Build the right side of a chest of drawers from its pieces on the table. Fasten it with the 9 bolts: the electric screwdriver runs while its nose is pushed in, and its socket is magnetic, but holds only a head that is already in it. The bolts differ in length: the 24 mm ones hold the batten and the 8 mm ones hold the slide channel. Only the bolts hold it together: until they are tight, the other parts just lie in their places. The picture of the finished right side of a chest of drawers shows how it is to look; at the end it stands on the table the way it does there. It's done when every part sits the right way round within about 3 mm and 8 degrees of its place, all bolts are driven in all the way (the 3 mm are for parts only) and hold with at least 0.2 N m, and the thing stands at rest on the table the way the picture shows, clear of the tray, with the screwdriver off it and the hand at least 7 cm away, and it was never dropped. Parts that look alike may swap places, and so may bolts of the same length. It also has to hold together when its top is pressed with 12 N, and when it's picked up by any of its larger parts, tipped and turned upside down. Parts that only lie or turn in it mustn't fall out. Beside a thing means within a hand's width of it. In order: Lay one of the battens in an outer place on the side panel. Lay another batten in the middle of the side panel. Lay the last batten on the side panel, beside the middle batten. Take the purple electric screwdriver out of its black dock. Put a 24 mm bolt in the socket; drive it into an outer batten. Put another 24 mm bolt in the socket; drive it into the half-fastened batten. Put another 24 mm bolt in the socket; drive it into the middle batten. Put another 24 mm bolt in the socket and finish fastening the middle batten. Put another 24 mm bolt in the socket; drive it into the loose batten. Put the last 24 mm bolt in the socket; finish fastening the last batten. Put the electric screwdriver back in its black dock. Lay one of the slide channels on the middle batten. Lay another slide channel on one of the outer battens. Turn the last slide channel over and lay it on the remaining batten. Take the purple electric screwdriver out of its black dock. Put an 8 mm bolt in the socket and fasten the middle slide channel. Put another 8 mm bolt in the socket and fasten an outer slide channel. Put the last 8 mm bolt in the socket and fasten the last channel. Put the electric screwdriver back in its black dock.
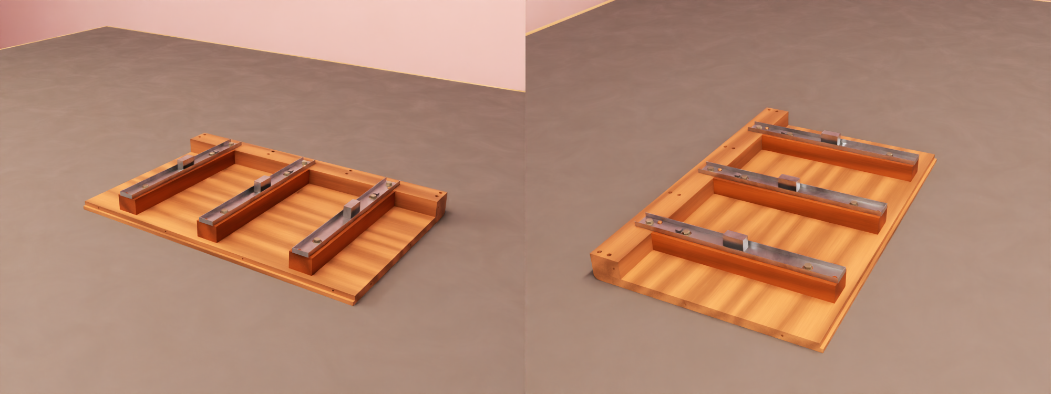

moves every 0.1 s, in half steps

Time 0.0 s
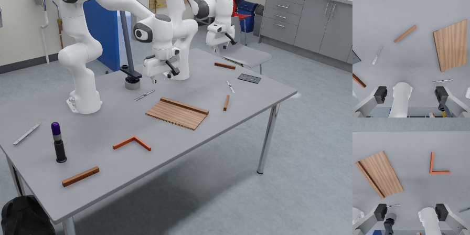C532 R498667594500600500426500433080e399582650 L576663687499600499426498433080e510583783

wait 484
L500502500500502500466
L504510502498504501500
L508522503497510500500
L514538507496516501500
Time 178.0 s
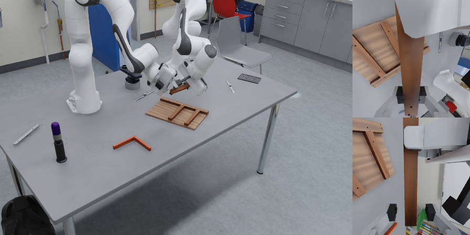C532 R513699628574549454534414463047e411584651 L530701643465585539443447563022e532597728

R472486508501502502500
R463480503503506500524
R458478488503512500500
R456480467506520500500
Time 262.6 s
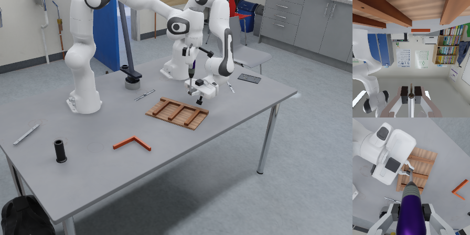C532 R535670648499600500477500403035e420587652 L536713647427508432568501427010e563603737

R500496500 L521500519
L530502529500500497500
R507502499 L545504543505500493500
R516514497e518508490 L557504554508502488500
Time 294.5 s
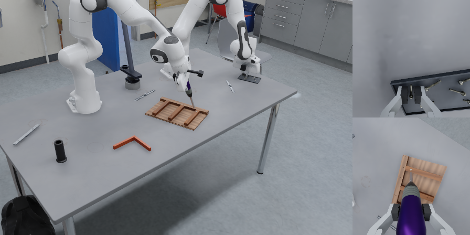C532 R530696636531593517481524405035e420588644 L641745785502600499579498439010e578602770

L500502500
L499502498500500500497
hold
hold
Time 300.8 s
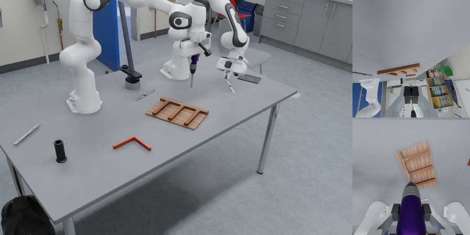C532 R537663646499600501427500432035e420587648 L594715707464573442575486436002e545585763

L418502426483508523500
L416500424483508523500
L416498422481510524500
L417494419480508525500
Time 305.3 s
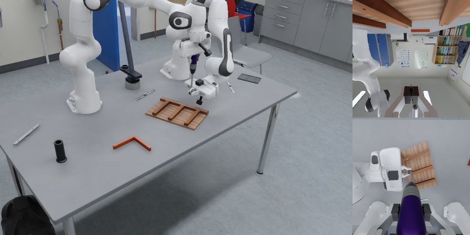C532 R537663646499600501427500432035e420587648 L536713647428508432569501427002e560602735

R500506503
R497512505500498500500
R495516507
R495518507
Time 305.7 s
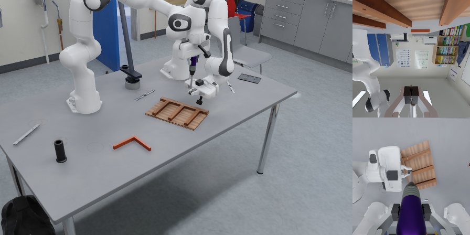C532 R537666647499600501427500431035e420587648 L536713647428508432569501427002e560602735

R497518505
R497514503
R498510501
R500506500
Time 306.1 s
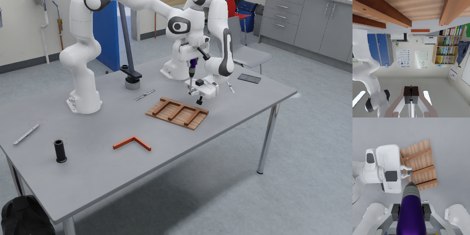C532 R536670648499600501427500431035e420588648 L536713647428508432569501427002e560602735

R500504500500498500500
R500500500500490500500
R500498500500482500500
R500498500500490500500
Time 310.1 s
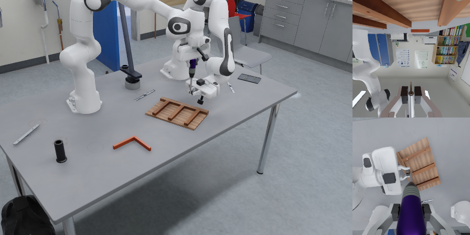C532 R536670648499600501421500439035e421588648 L538713649428509432569501427010e561602736

R499496493 L534504534500500494503
R497502484 L547504552502502490503
R498512470 L562506566504502483503
R496524456 L567510574505504475497
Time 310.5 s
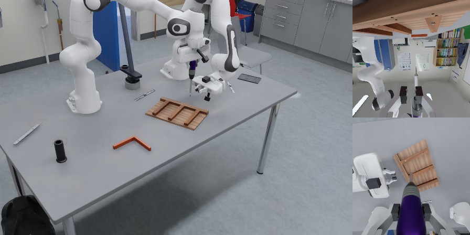C532 R536671643499600501421500439035e421588648 L548714660428516432568495427013e561599741

R496538440 L571512579507504468500
R498546428 L572514583508506464500
R497552426498500501500 L573514585510506462500
R495556430 L575514583510506462500
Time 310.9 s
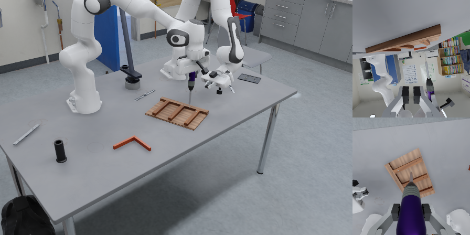C532 R535682628499600501421499439035e424590643 L563717678433538436563483424007e557593749

R495554446 L578514581511506464500
R496544461 L578514578510506465500
R498530476 L577514577511508467500
R499518490 L581514575511508467500
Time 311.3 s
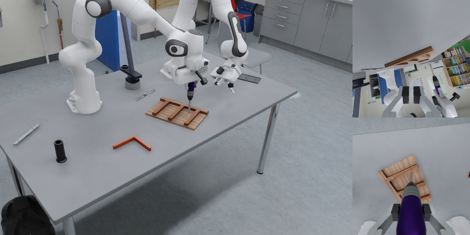C532 R535690621499600501421500439035e427592639 L577719692441555441555475420007e554590755

R499510498 L584512573512508465500
R500502500 L587512576512508465500
L586512579512508468500
R500498500 L582514583514508470500
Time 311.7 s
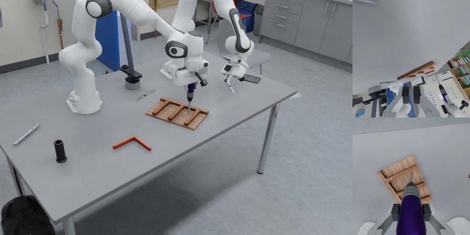C532 R535691621499600500421499439035e428592639 L597722710454574451542469415007e554589759

L574514586515508471500
L570512593515508471500
L565510594516510473500
L561510592516510476500
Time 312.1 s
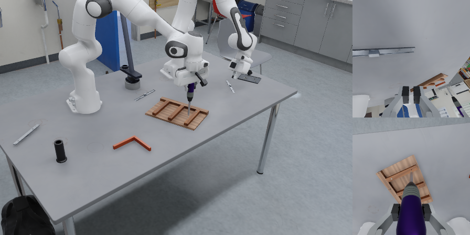C532 R534691621499600500421499439035e428592639 L611724730466586462530471409007e555589762

L559510589516510476500
L560510594517510477500
L561508595517510477500
L567510596517510477500
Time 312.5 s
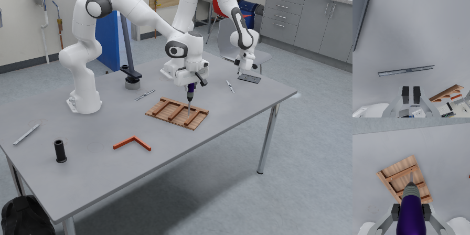C532 R534691621499600500421499439035e428592639 L624726749478594474519478404007e557589765

L568510592517514477500
L570510590519516479500
L571510589517516480500
L572512586517516480500
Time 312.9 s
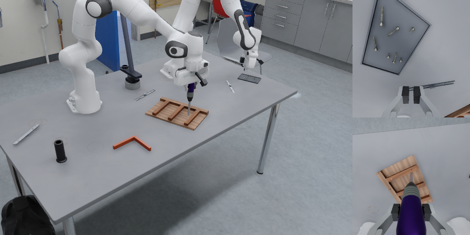C532 R534691621499600500421499439035e428592639 L638728768490599487505487401007e563592767

L566518580517514483500
L555526564514512485500e542526506
L542532548511510488500
L529534530508506491500
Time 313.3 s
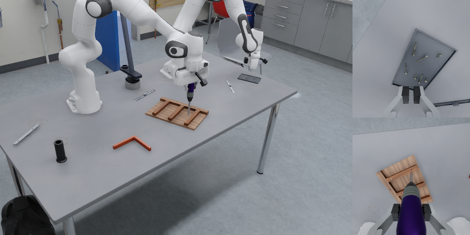C532 R534691621499600500421499439035e427592639 L648733780497600495497495400007e571597768

L519530516506504495500
L509524508
L503514503
hold
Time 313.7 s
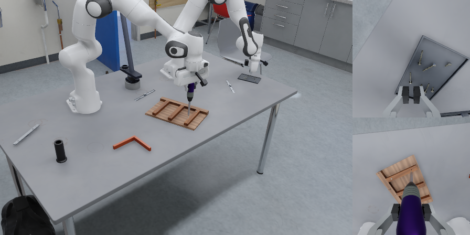C532 R535691621499600500421499439035e428592639 L650738782499600498495498400007e576601767

hold
L500502500
hold
hold
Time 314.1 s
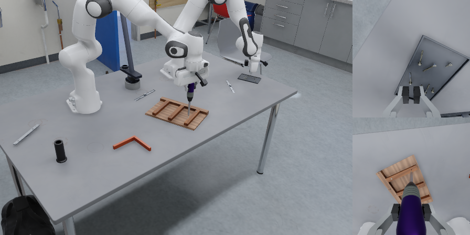C532 R534691621499600500421499439035e428592639 L650738782500600498495498400007e576601767

hold
hold
hold
hold
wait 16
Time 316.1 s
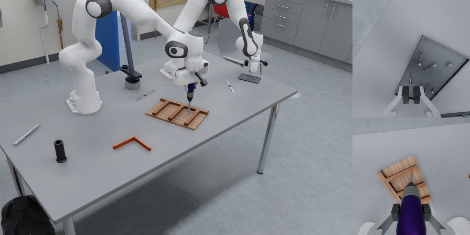C532 R534691621499600500421499439035e428592639 L650738782500600498495498400007e576601767

hold
hold
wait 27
R500500500
R500502500
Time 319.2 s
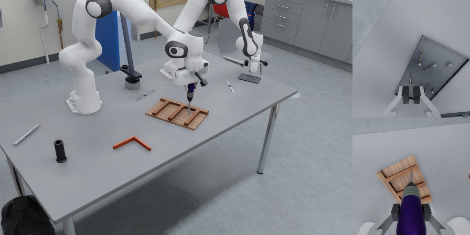C532 R535691621499600500421499439035e428592639 L650738782500600498495498400007e576601767

R499506498
R500508497
R500510497
R499510498
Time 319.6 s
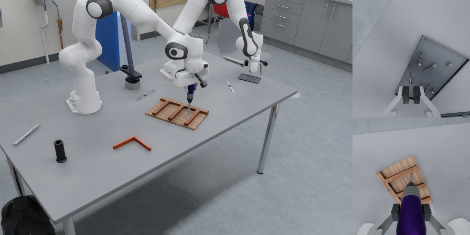C532 R535693621499600500421499439035e428593638 L650738782500600498495498400007e576601767

R499508498
R500508500
R500506500
R500504500
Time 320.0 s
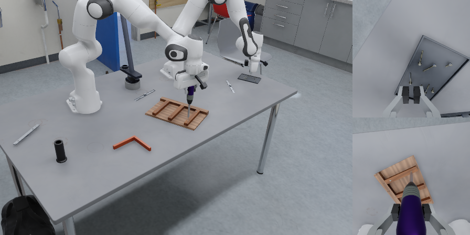C532 R534695621499600500421499439035e429593638 L650738782500600498495498400007e576601767

R500502500
R500502500
hold
hold
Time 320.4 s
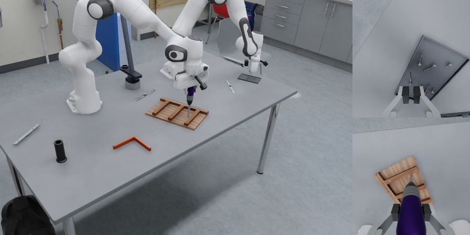C532 R534696621499600500421499439035e429594638 L650738782500600498495498400007e576601767

R500498500
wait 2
R500504500
R500514500
R500520500
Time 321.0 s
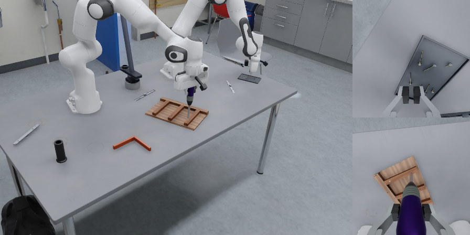C532 R534698620499600500421499439035e430594637 L650738782500600498495498400007e576601767

R500520500
R500518500
R500518500
hold
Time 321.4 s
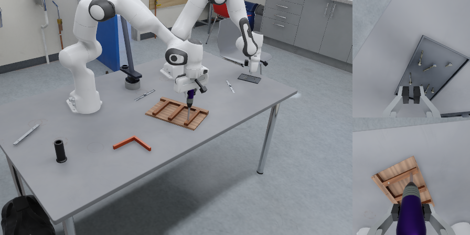C532 R535701620498600500421499439035e431595637 L650738782500600498495498400007e576601767

hold
hold
hold
hold
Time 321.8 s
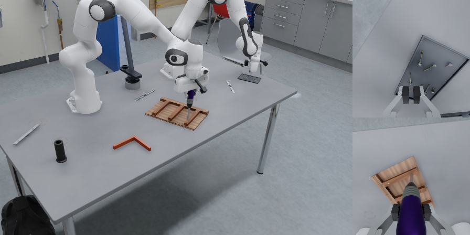C532 R535701620498600500421499439035e431595636 L650738782500600498495498400007e576601767

hold
hold
hold
hold
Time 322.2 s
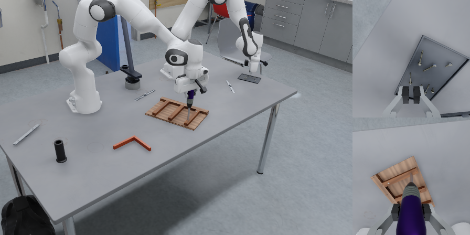C532 R535701620498600500421499439035e431595636 L650738782500600498495498400007e576601767

R498510501
hold
R498512501
hold
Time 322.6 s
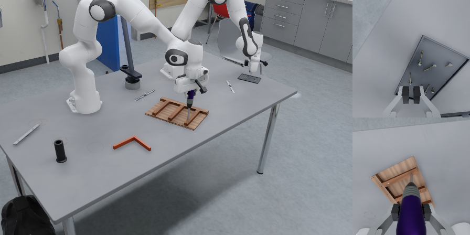C532 R535701620498600500421499439035e432595636 L650738782500600498495498400007e576601767

hold
hold
hold
hold
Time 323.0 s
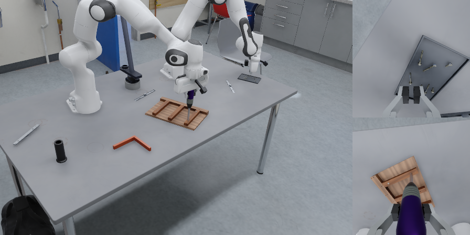C532 R535701620498600500421499439035e432595636 L650738782500600498495498400007e576601767

hold
R497510500
hold
hold
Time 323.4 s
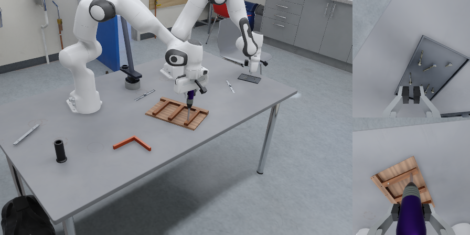C532 R535701620499600500421499439035e432595636 L650738782500600498495498400007e576601767

R498510501
hold
hold
hold
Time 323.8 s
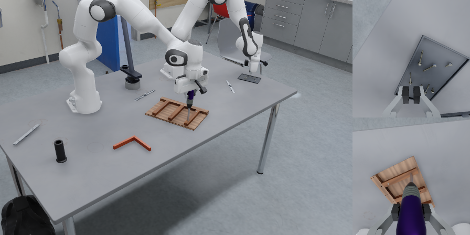C532 R535702620499600500421499439035e432595636 L650738782500600498495498400007e576601767

R498512501
hold
hold
hold
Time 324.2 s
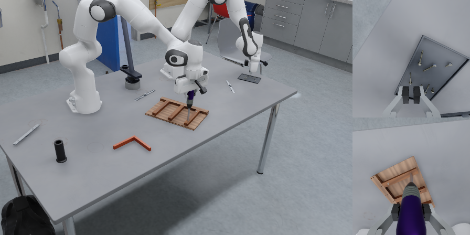C532 R535702620498600500421499439035e432595636 L650738782500600498495498400007e576601767

hold
hold
hold
hold
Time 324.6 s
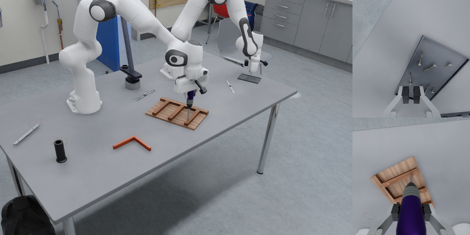C532 R535702620499600500421499439035e432595636 L650738782500600498495498400007e576601767

hold
hold
hold
hold
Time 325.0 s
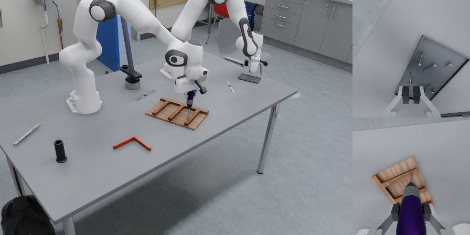C532 R535702620499600500421499439035e432595636 L650738782500600498495498400007e576601767

R498510501
hold
hold
R499510498
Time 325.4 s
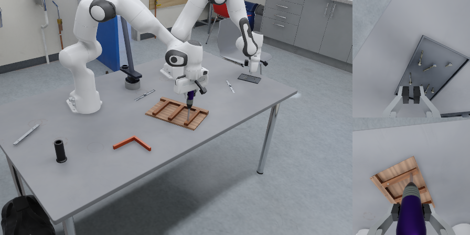C532 R535702621499600500421499439035e432595636 L650738782500600498495498400007e576601767

hold
R498512501
R498510501
hold
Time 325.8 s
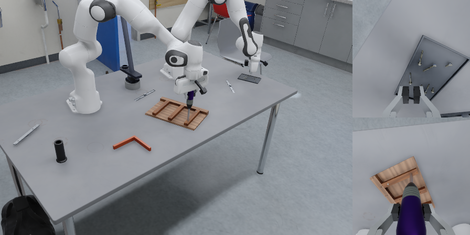C532 R535702620499600500421499439035e432595636 L650738782500600498495498400007e576601767

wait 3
R498512501
hold
hold
Re508500522
hold
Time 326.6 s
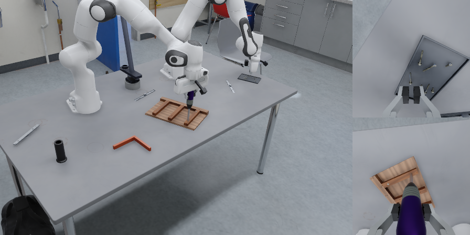C532 R535702620499600501421499439035e432595638 L650738782500600498495498400007e576601767

hold
hold
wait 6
R498508501
R498502501
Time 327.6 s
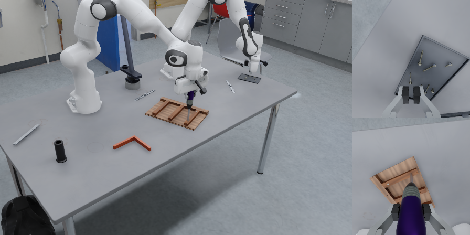C532 R535702620499600500421499439035e433595639 L650738782500600498495498400007e576601767

R498498501
R498498501
R497500500502500499500
R492502497505500493500
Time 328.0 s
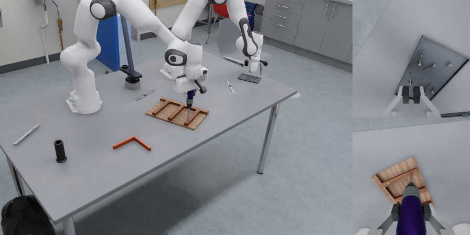C532 R534701620500600501421500439035e432595639 L650738782500600498495498400007e576601767

R487502491509500489500
R483502486512500487500
R480502483514500485500
R477504483514502485500
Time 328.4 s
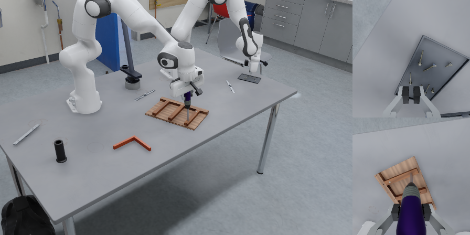C532 R530701617511599510422515439035e428592638 L650738782500600498495498400007e576601767

R476504481515502484500
R475506480515500484500
R477506480514500485500
R480506483511500488500
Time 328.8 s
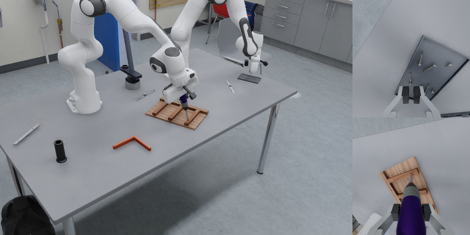C532 R525703613524595521425532442035e423591636 L650738782500600498495498400007e576601767

R484506485508500493500
R488504489505500496500
R491500492502502499500
R493494495
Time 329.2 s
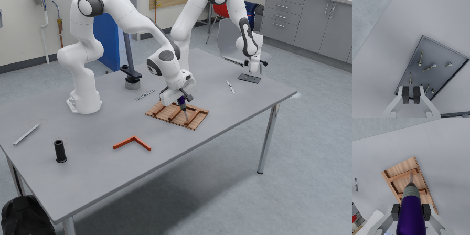C532 R523703611528593524426537444035e422590635 L650738782500600498495498400007e576601767

R495484494
R492468491
R491460489
R491464489
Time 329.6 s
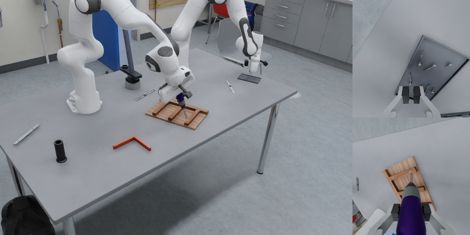C532 R521697609527593524426536444035e419588637 L650738782500600498495498400007e576601767

R492474494
hold
R500494500
hold
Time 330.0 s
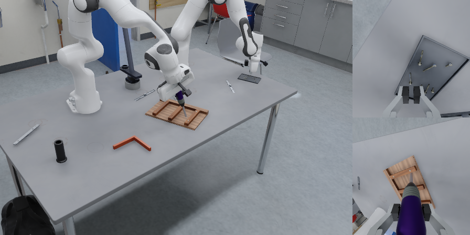C532 R520695608527593524426536444035e417587639 L650738782500600498495498400007e576601767

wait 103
L500500500500500500504
L497500500
L494502500
L489506502
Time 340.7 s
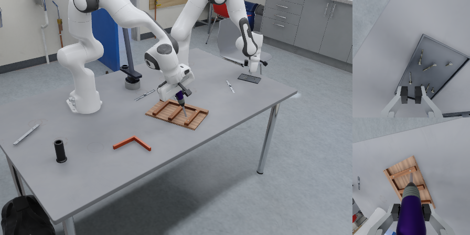C532 R521695608527593524426536444035e417587639 L650738782500600498495498400011e576601767

L481510503500498500500
L479512503
L479514500
L483516502
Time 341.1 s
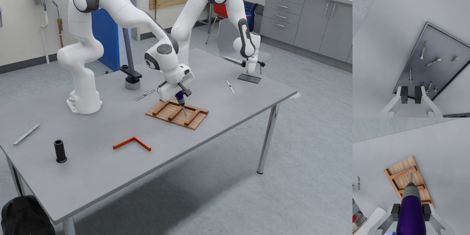C532 R521695608527593524426536444035e417587639 L646740782500600498496498400011e576601768

L490518501
L496518501
L500514500
L501510502
